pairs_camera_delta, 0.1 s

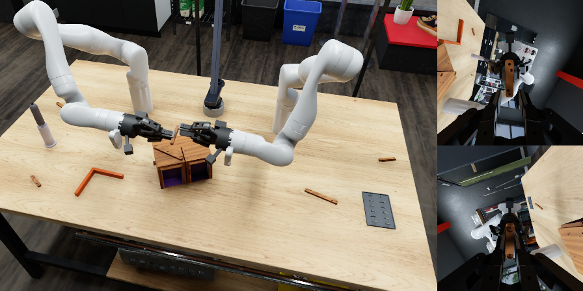R -165 -34 1106, 97 23 -9, -3 45 89, 13. L -101 -48 1113, -97 -22 9, 2 -45 -89, 30. Camera 1046, 1 -71 -70

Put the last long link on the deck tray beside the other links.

R: position x=-1 y=+0 z=+0 rotation rx=-0.3 ry=-0.3 rz=+0.0 grip=-13 | L: position x=+35 y=+10 z=+5 rotation rx=+1.0 ry=+2.4 rz=-2.3 grip=+6
